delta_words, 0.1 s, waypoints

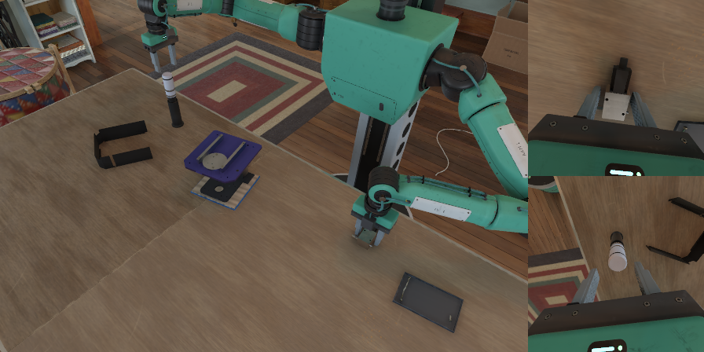R -354 626 1191, -2 100 2, -66 0 -75, 58. L 280 866 628, 0 100 0, 79 0 -62, 50. Base. Camera 883, -1 70 71, 100 2 0

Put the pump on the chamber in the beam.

R right 0 tipaway 0 L up 1 ccw 1 close 40 B500500500
